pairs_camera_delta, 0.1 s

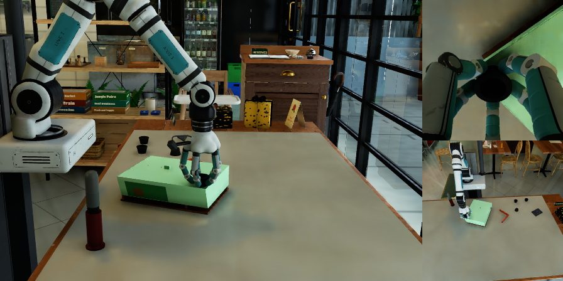R -29 113 1336, -2 96 27, 34 -25 91, 36, tips 0 -25 146, 24 -8 147, 16 21 146, -15 22 146, -24 -8 146. Base. Camera 573, 2 -96 -27

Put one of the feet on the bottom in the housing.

position x=+0 y=+0 z=+0 rotation rx=+0.1 ry=+0.0 rz=+0.0 grip=+1 thumb thumb_x=+0 thumb_y=-1 thumb_z=+0 index index_x=+1 index_y=+0 index_z=+0 middle middle_x=+0 middle_y=+1 middle_z=+0 ring ring_x=-1 ring_y=+0 ring_z=+0 little little_x=-1 little_y=+0 little_z=+0 | base forward=+0 left=+0 turn_left=+0.0
